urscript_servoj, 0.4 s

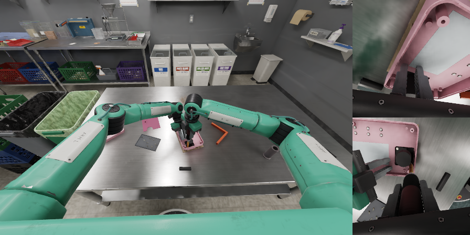R joints 67 30 -75 107 -109 98 133, 528 -87 170, 0 0 -100, -87 -50 0, 30. L joints 77 1 -110 51 122 -74 -109, 596 -67 41, -43 -24 -87, 50 -87 -1, 13. Torso joints 670. Base. Camera 136 -3 702, 70 -2 -72, -3 -100 0
servoj([1.1614, 0.5228, -1.3088, 1.8683, -1.8968, 1.7110, 2.3218]) # right
rq_move(186) # right
servoj([1.3396, 0.0189, -1.9119, 0.8934, 2.1375, -1.2853, -1.8983]) # left
rq_move(224) # left
set_torso([0.670])
set_base([0.000, 0.000, 0.0000])

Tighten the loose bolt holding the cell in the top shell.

servoj([1.1798, 0.5218, -1.2945, 1.8783, -1.8752, 1.7329, 2.3305]) # right
rq_move(233) # right
servoj([1.3591, 0.0305, -1.9010, 0.9195, 2.1344, -1.2947, -1.8798]) # left
rq_move(223) # left
set_base([0.000, 0.000, 0.0002])
